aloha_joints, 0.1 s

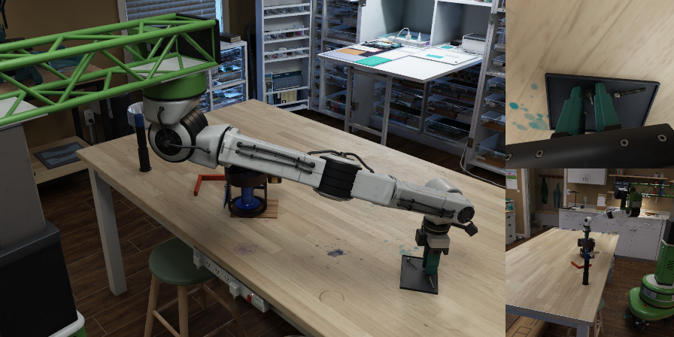R joints 62 79 -114 33 -76 68 17, 809 -431 20, 0 1 -100, -74 -68 0, 18. Torso joints 408. Base. Camera -337 -894 896, 64 63 -44, 69 -72 -2
[1.089, 1.372, -1.986, 0.574, -1.319, 1.182, 0.304, 0.19, 0.408, 0.000, 0.000, 0.000]

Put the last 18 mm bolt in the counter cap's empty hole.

[1.085, 1.367, -1.986, 0.565, -1.318, 1.180, 0.300, 0.19, 0.408, 0.000, 0.000, 0.000]
